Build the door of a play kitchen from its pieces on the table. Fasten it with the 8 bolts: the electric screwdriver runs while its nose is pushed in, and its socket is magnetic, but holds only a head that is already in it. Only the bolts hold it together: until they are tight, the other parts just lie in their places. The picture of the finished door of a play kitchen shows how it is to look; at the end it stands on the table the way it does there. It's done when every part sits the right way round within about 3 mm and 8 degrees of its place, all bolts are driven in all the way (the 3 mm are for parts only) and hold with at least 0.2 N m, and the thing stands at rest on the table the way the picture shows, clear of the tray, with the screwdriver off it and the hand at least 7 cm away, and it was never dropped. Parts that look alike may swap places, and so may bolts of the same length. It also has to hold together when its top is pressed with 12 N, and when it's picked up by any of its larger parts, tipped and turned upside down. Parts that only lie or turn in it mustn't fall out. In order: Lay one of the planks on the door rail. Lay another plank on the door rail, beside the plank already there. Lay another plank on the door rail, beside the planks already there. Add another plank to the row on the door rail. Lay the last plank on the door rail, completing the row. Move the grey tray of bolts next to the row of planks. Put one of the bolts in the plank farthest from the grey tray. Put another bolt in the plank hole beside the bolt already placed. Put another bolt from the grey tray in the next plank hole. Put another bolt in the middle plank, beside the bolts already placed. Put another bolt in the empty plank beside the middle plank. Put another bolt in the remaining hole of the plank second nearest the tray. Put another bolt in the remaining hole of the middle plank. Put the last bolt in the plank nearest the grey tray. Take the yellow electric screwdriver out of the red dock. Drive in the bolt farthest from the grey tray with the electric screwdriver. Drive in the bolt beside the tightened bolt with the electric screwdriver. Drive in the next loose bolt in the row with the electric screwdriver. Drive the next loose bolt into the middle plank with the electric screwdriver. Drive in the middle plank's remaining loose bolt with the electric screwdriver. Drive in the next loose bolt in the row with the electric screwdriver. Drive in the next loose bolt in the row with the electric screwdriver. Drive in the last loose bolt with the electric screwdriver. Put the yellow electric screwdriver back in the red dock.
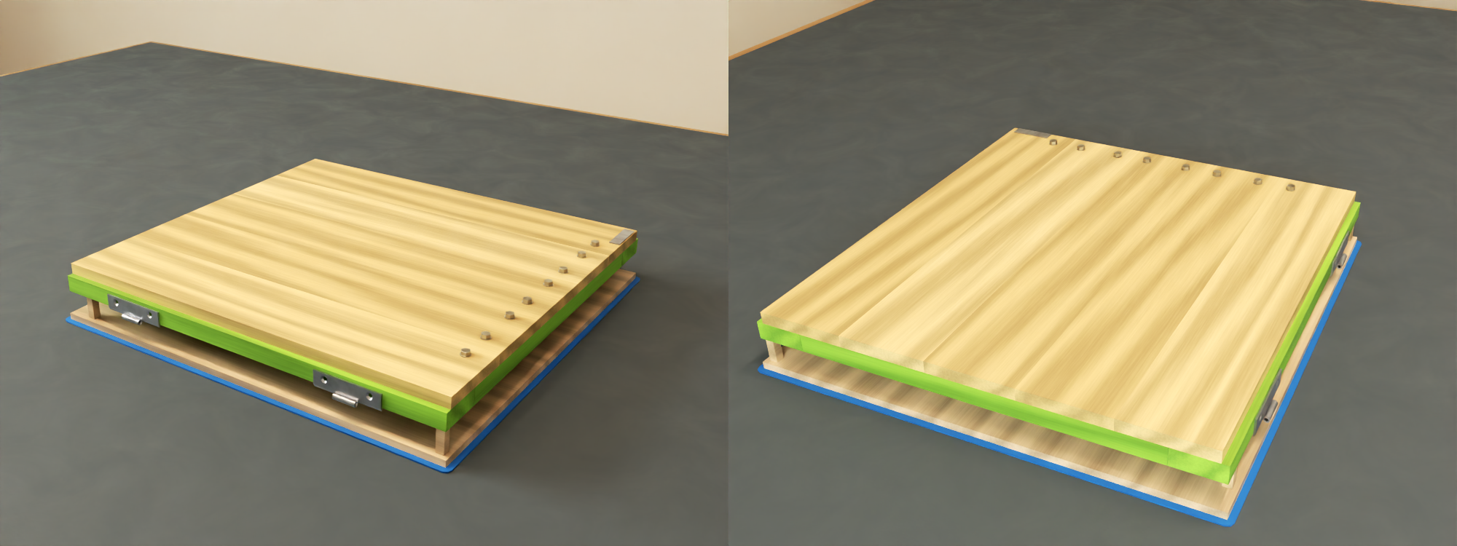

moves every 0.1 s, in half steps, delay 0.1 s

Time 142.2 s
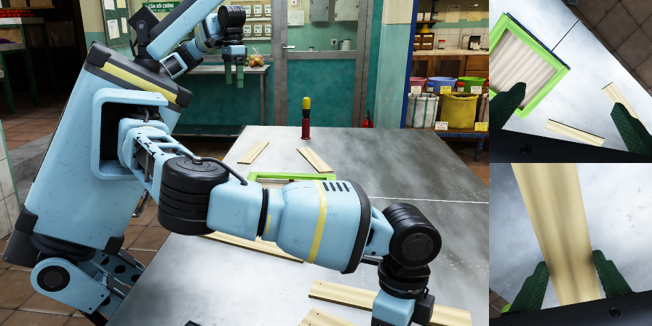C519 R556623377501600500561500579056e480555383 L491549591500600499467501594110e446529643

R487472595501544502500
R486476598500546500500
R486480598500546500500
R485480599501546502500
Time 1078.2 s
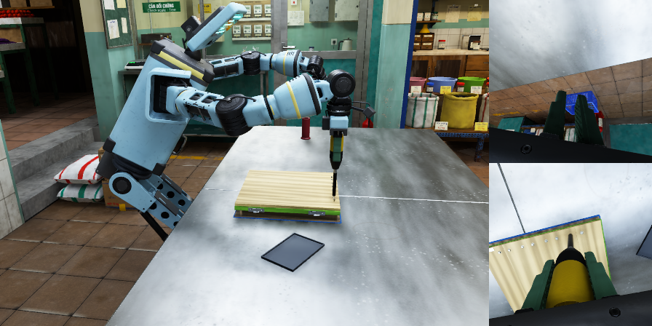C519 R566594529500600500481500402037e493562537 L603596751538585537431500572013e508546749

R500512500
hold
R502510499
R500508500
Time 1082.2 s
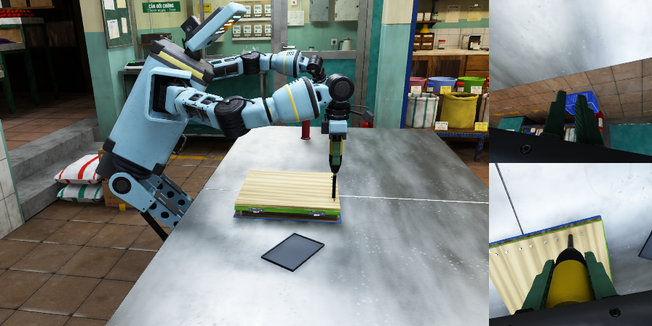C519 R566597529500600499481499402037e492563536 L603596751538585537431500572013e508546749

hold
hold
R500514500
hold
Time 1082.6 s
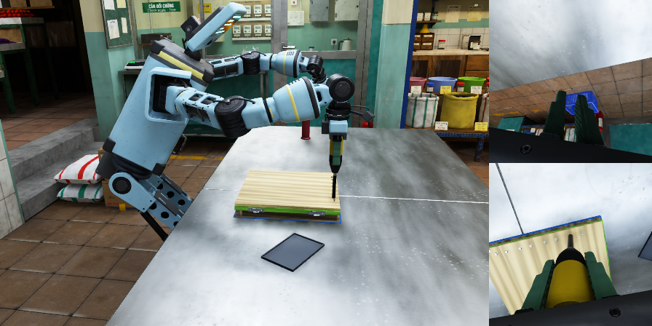C519 R566597529500600499482499402037e492563537 L603596751538585537431500572013e508546749

hold
R502512499
hold
hold
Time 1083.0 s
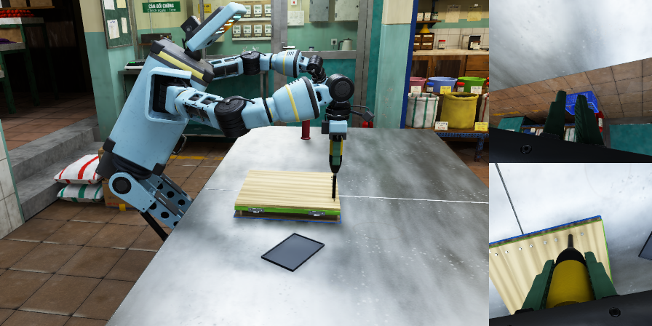C519 R566597529500600500481500402037e492563536 L603596751538585537431500572013e508546749

hold
hold
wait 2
Re500516503
hold
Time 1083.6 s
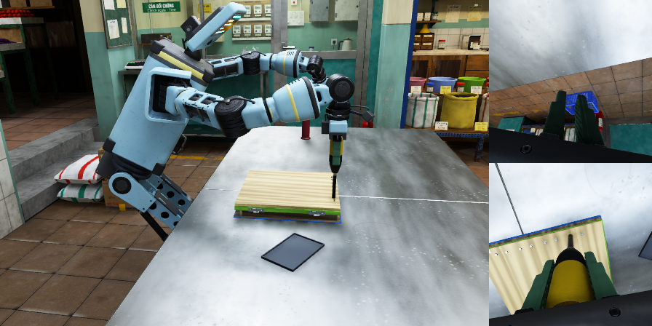C519 R566597529500600499481499402037e492563537 L603596751538585537431500572013e508546749

hold
hold
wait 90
R500508500
R500502500
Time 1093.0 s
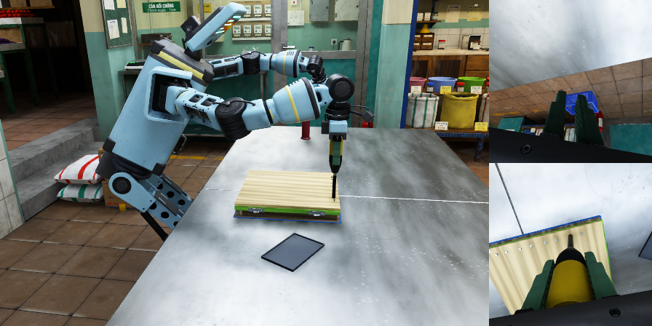C519 R566597529500600499481499402037e492564537 L603596751538585537431500572013e508546749

R502492499
R502482499
R501476494
R499470488
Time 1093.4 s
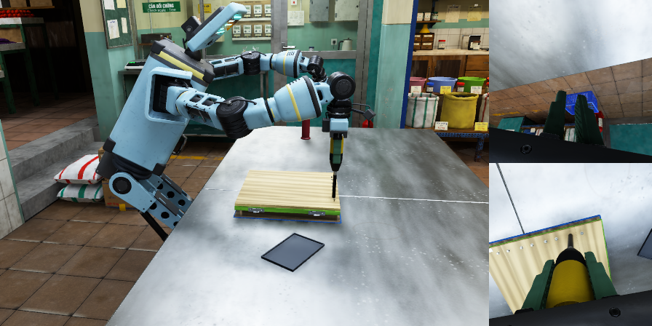C519 R566595529499600500481500402037e493563537 L603596751537585537431500572013e508546749

R496482478
R494494469
R496500475
R499502488
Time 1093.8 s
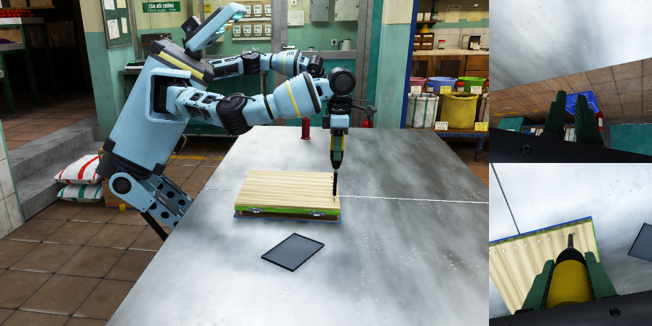C519 R565592524500600500481500402037e493561538 L603596751538585537431500572013e508546749

R500502497
hold
hold
hold
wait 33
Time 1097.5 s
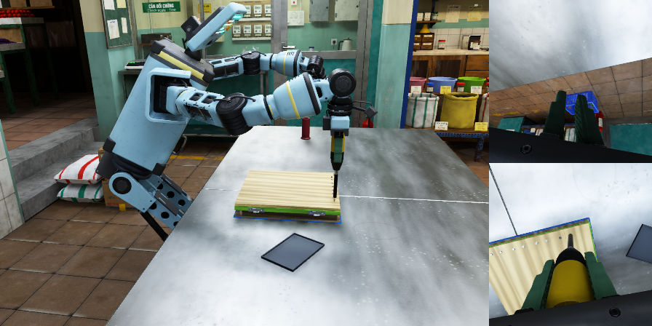C519 R565593523500600500481500402037e493561537 L603596751537585537431500572013e508546749

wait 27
R497502500
R497506500
R500510500
R500510500
R500512500
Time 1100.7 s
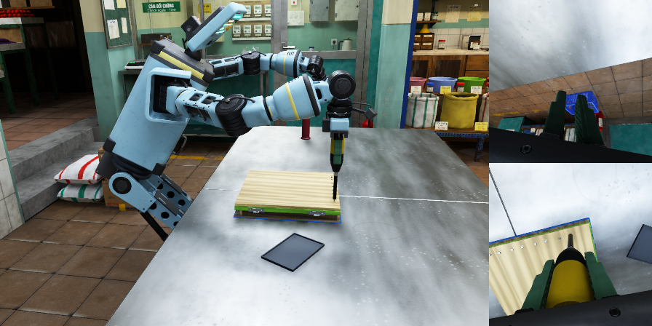C519 R565594523500600500481500402037e493562537 L603596751538585537431500572013e508546749

R500514500
hold
hold
R502510499
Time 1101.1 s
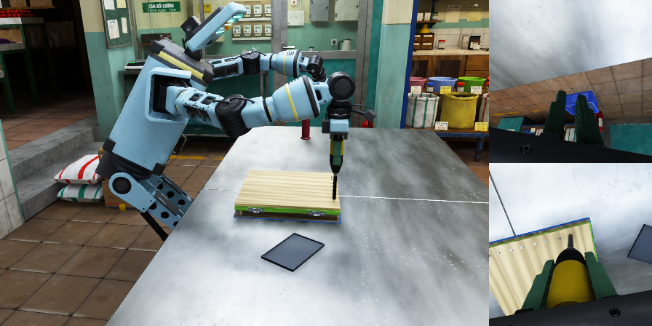C519 R565595523500600500481499402037e493562537 L603596751538585537431500572013e508546749

R502512499
R500512500
R502510499
R502510499
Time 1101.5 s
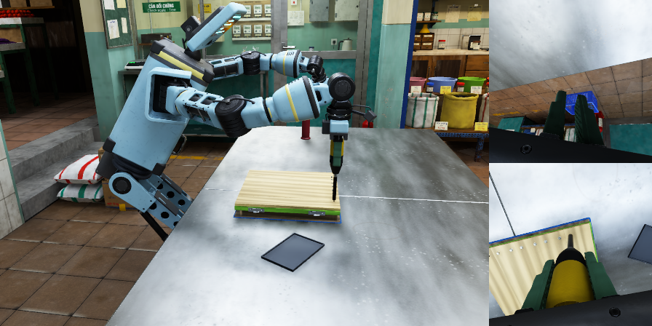C519 R565596523500600500481499402037e492563537 L603596751538585537431500572013e508546749

R502510499
R502512499
hold
hold
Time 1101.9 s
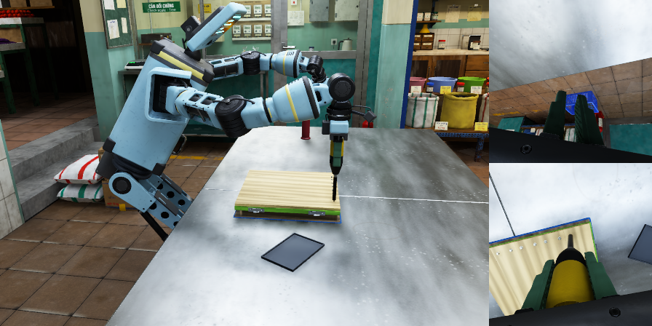C519 R565596523499600500481499402037e492563537 L603596751538585537431500572013e508546749

R502512499
hold
hold
R502512499
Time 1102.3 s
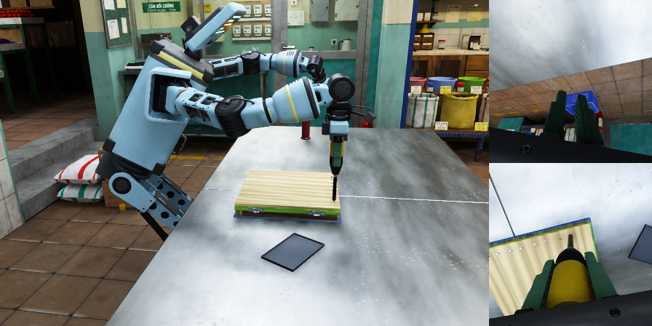C519 R565596523500600500481499402037e492563537 L603596751538585537431500572013e508546749

hold
R502512499
hold
R502514499
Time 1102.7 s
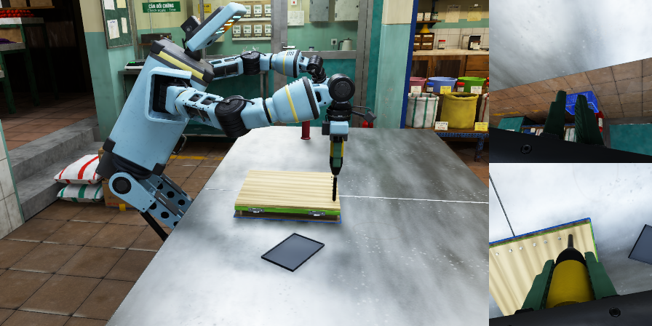C519 R565596523500600499481499402037e492563537 L603596751538585537431500572013e508546749

hold
R502512499
hold
hold
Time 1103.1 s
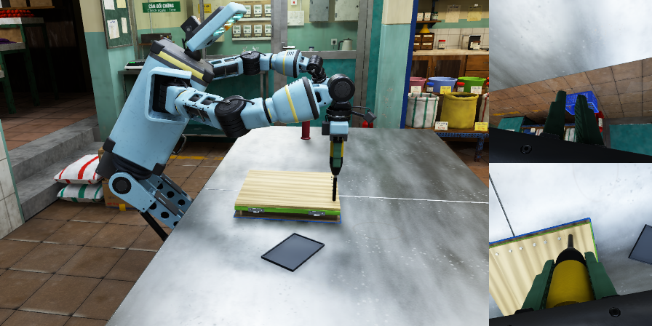C519 R565597523500600499481499402037e492563537 L603596751538585537431500572013e508546749

R502512499
hold
R502512499
hold
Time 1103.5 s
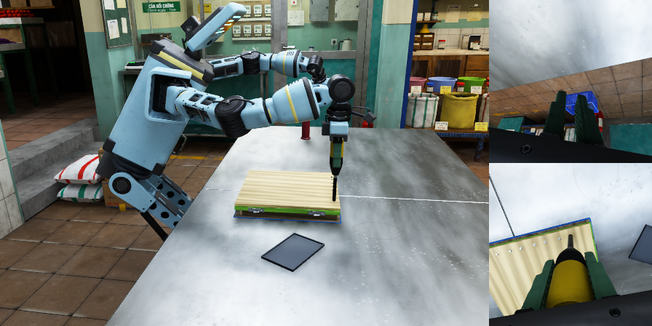C519 R565597523500600500481499402037e492563537 L603596751538585537431500572013e508546749

R502514499
hold
hold
R502512499
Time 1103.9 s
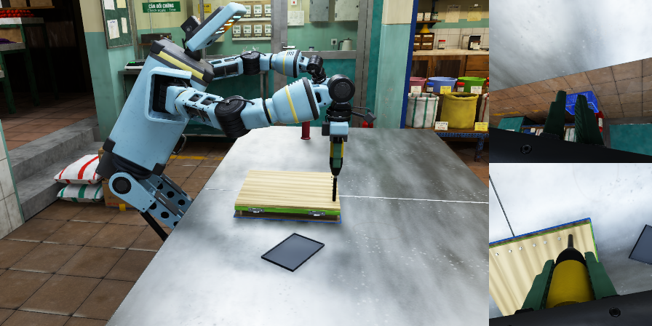C519 R565597523500600499481499402037e492563537 L603596751538585537431500572013e508546749

hold
R502512499
hold
R502512499
